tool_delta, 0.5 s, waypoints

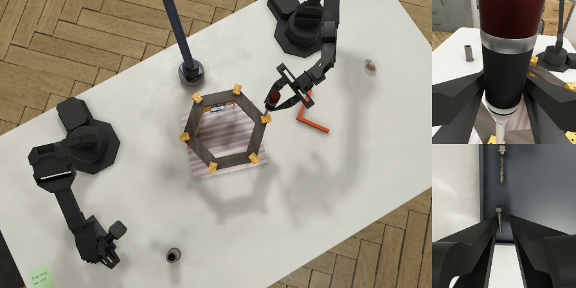R -381 1398 -112, 0 100 1, -72 -1 70, 12. L 165 1071 319, -78 30 -55, -58 0 82, 30. Camera 1414, 0 98 19, 100 0 0

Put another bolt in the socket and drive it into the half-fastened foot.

R500500500501500501500 L495501501500499501496
